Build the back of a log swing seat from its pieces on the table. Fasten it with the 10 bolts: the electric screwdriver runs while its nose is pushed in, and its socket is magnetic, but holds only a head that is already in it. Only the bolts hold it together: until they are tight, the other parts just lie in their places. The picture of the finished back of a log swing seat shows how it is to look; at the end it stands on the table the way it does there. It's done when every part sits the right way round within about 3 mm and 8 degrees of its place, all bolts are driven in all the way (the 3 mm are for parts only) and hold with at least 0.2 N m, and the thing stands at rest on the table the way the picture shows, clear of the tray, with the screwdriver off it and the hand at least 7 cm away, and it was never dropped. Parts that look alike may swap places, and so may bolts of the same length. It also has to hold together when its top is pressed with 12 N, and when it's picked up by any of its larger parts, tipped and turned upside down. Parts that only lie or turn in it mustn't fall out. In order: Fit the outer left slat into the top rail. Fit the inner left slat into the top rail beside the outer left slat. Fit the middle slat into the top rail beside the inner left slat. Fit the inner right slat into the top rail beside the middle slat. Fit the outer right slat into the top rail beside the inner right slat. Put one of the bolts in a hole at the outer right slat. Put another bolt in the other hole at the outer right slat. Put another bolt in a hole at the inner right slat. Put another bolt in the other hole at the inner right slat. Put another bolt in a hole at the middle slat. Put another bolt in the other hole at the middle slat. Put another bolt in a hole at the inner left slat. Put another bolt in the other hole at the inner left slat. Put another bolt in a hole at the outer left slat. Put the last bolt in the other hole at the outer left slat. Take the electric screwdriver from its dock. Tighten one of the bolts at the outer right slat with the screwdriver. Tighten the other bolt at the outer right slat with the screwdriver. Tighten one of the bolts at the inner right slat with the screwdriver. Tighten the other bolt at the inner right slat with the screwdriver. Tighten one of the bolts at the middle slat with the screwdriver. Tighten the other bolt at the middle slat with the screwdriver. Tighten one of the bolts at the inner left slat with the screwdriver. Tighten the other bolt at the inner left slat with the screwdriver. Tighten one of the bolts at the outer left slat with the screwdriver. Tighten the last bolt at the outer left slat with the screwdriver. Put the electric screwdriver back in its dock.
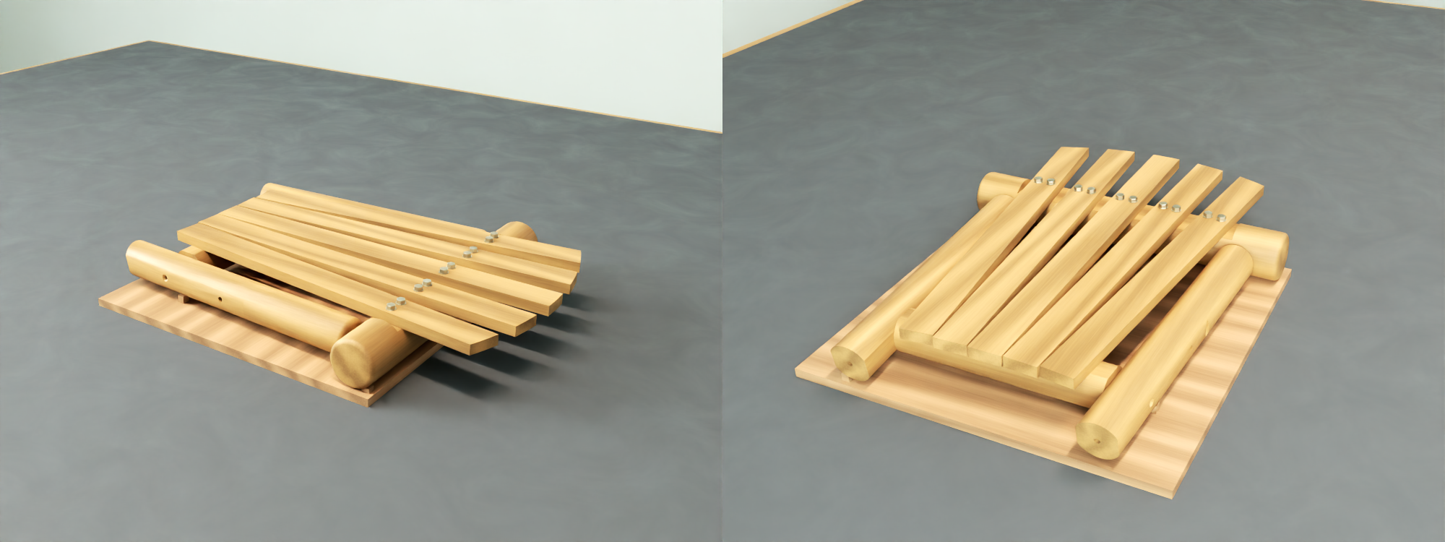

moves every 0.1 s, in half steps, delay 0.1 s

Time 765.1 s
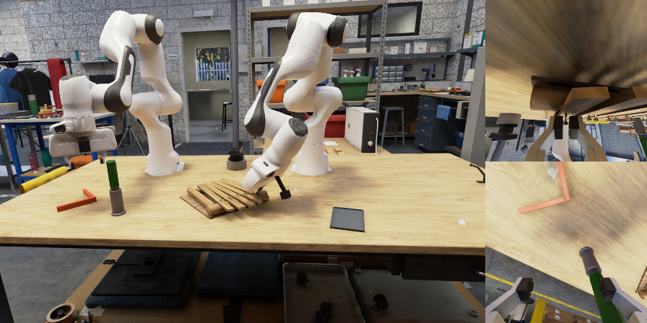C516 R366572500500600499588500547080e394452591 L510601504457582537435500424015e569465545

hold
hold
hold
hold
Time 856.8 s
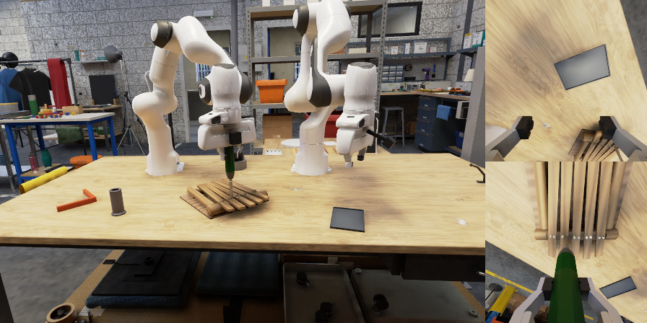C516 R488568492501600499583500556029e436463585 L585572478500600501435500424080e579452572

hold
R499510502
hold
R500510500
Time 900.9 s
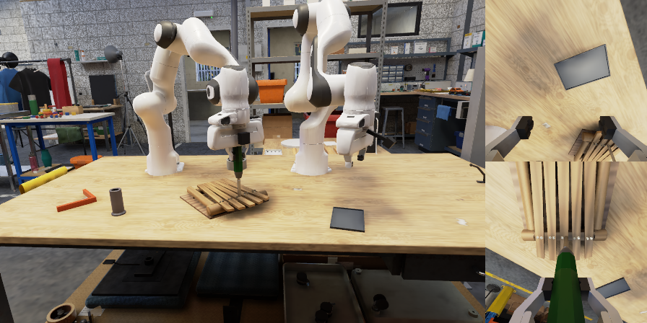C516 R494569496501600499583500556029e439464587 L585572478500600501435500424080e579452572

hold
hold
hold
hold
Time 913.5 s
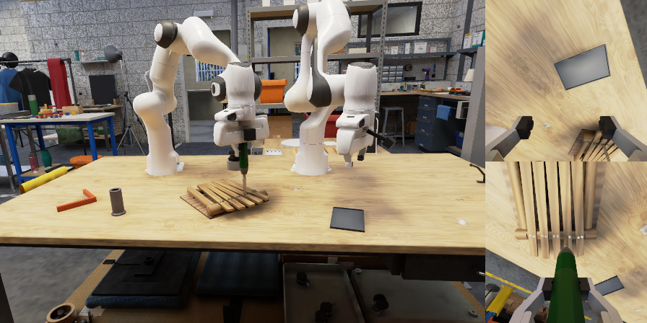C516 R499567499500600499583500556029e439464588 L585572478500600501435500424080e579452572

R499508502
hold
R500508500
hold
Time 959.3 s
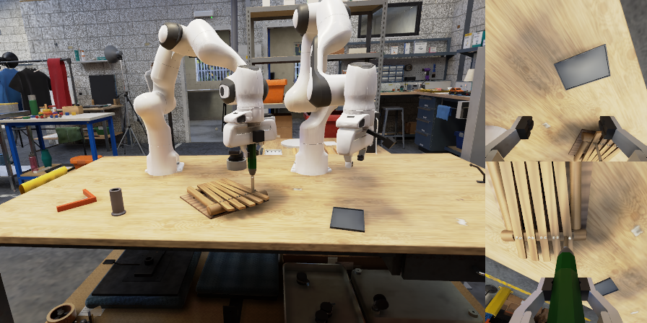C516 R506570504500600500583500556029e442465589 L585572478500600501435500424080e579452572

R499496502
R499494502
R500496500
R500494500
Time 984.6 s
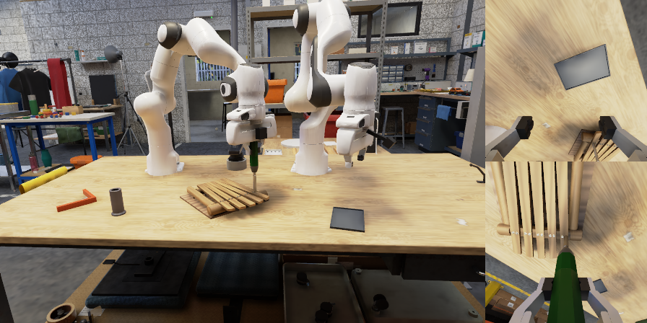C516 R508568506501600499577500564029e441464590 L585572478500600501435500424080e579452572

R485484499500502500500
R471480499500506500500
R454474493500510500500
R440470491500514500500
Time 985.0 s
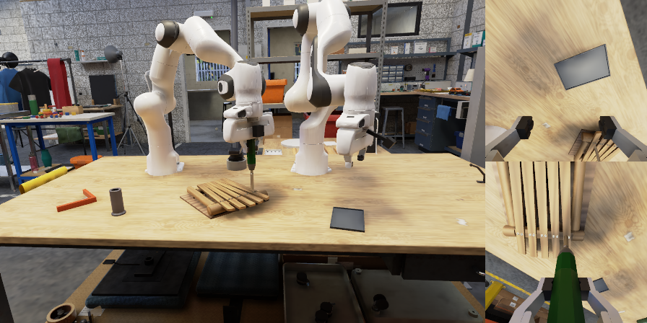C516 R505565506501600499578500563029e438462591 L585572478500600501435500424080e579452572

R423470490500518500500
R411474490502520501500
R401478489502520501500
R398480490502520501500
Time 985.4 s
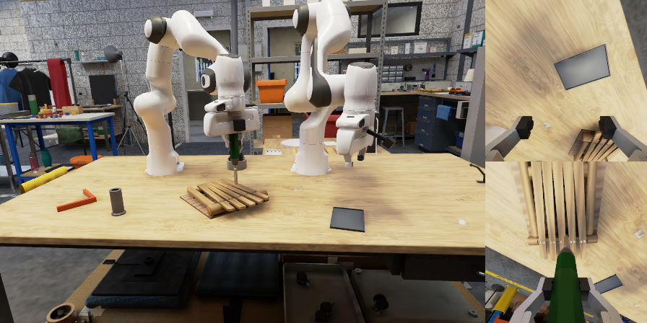C516 R489560504501600499585500552029e427456592 L585572478500600501435500424080e579452572

R398484490499522502500
R401488489499522502500
R399488488502520501500
R396486489502520501500
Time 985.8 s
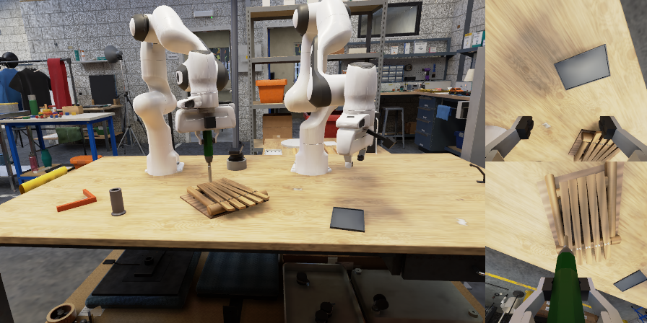C516 R467556502501600498592500538029e412452594 L585572478500600501435500424080e579452572

R399488488500522500500
R403490489500522500500e442496511
R403492487500520500500
R402492485500520500500
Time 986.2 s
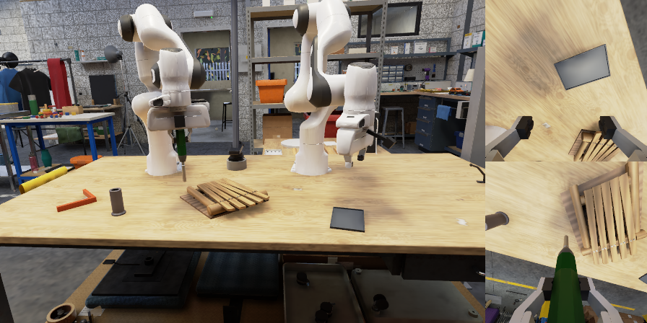C516 R445554500501600499597499523029e400450597 L585572478500600501435500424080e579452572

R399492486501520503500
R399490488499522502500
R398490490500522500500e457502516
R398490490500520500500
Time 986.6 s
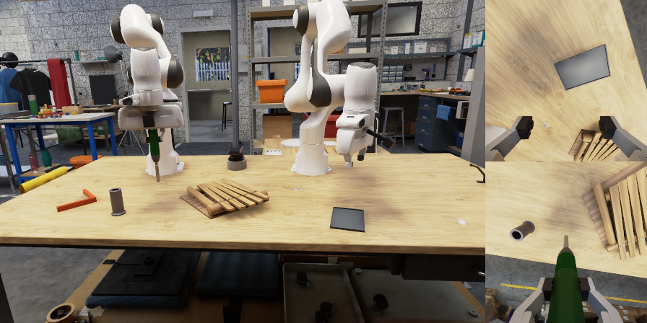C516 R423553497500600499600500507029e390450600 L585572478500600501435500424080e579452572

R400490491500520500500
R406490491500520500500
R416492492500518500500
R433494493499514502500
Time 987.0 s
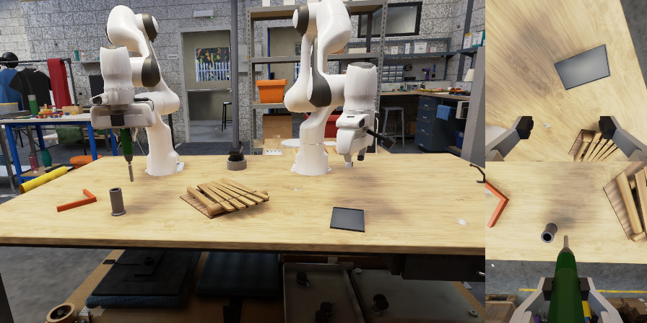C516 R402551495501600499600499492029e384450603 L585572478500600501435500424080e579452572

R452496493499510502500e494502500
R466494493502506501500
R484496497
R494498500499502502500
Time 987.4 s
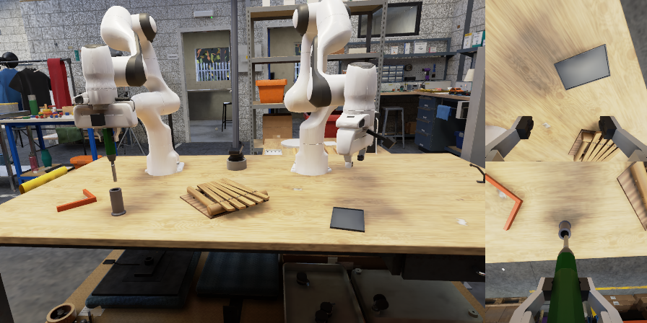C516 R390550494501600499599499484029e383451603 L585572478500600501435500424080e579452572

R500498500
hold
hold
hold
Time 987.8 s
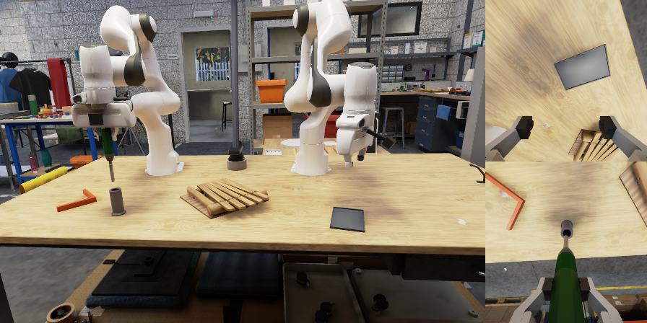C516 R390550494500600499599500483029e383451603 L585572478500600501435500424080e579452572

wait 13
R500502500
R500508500
R503520499
R503534499
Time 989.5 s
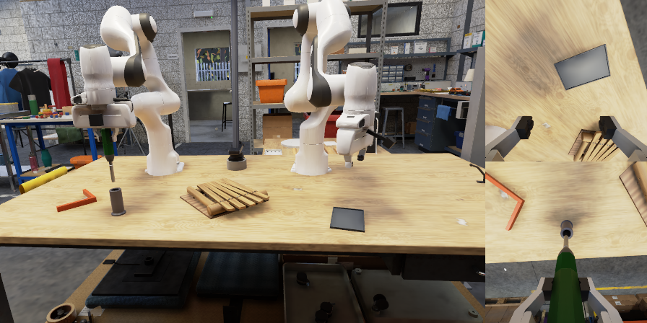C516 R390551493500600499599500483029e383451602 L585572478500600501435500424080e579452572

R501546498
R498552499
R497556501
R499556502
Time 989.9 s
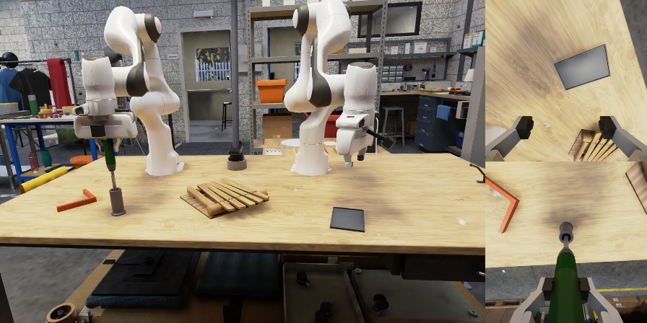C516 R390560493500600499599500483029e390451597 L585572478500600501435500424080e579452572

R502552501
R503546499
R500538500500500500500
R501528498e540512475
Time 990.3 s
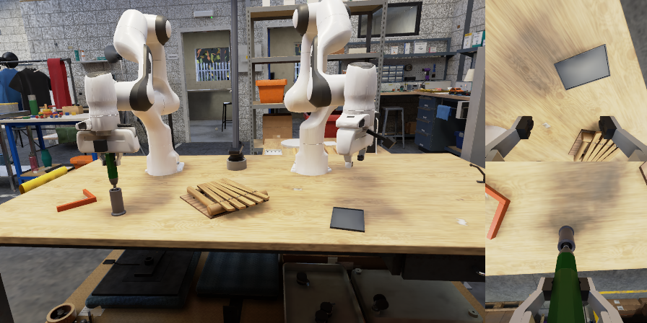C516 R390572493500600499599500483029e403452588 L585572478500600501435500424080e579452572

R500520500
R501512498
R500508500
hold
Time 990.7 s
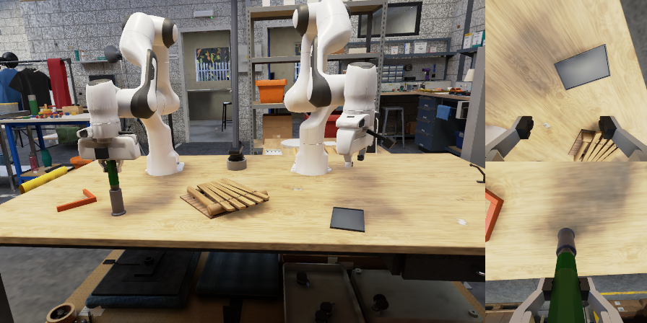C516 R390577493500600499599500483029e409454584 L585572478500600501435500424080e579452572

hold
hold
R500500500
hold
hold
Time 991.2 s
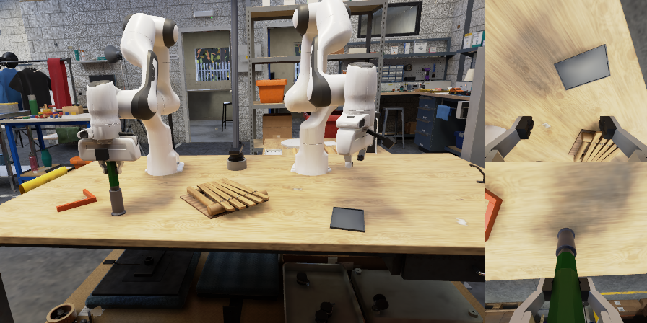C516 R390577493500600499599500483029e410455584 L585572478500600501435500424080e579452572

hold
hold
hold
R500498500500500500519
R500500500
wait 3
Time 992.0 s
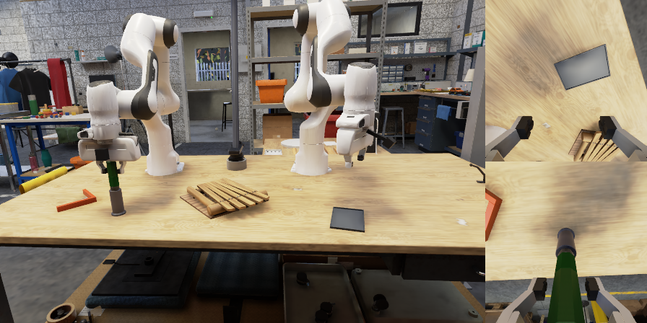C516 R390578493500600498599500483048e410455584 L585572478500600501435500424080e579452572

R500496500
R500492500
R500480500
R500468500
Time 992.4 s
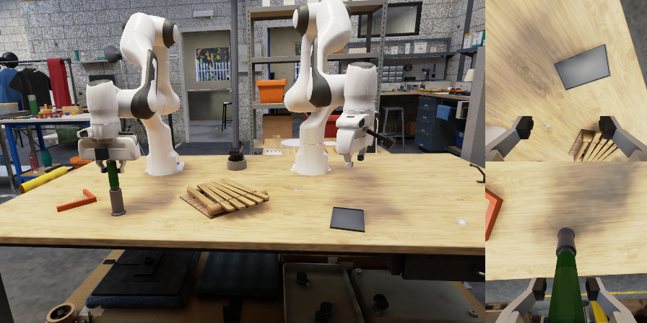C516 R390577493500600498599500483048e409454585 L585572478500600501435500424080e579452572

R500452500
R498440499
R498434499
R500436500
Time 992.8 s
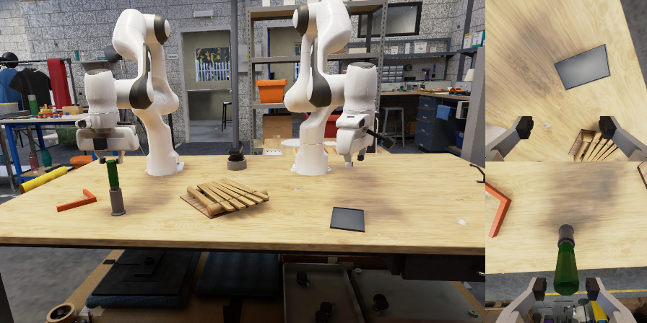C516 R390567493500600498599500483048e397451592 L585572478500600501435500424080e579452572

R502446501
R500460500
R502478501
hold
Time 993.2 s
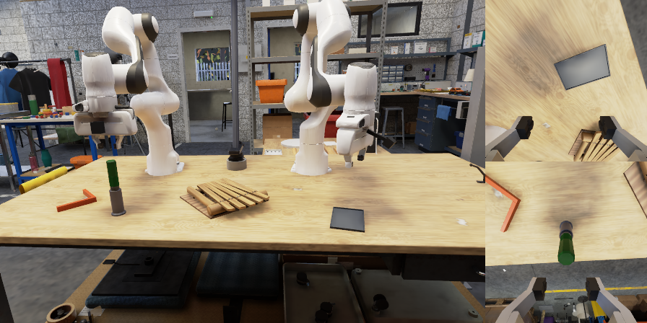C516 R390555493500600498599500483048e385451600 L585572478500600501435500424080e579452572

hold
R500500500
hold
hold
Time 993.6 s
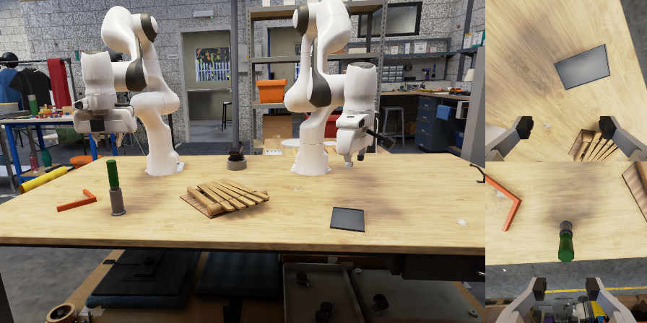C516 R390555493500600499599500483048e385451600 L585572478500600501435500424080e579452572

hold
hold
hold
hold
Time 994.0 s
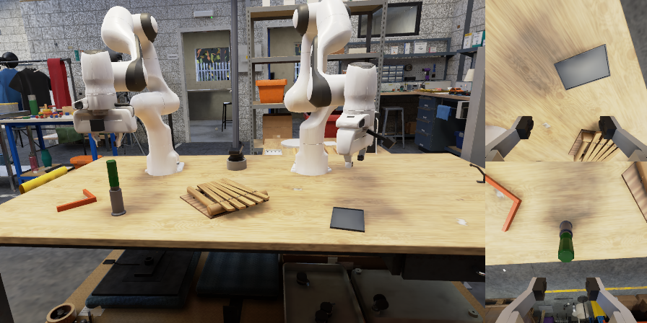C516 R390554493500600499599500483048e385451600 L585572478500600501435500424080e579452572

done
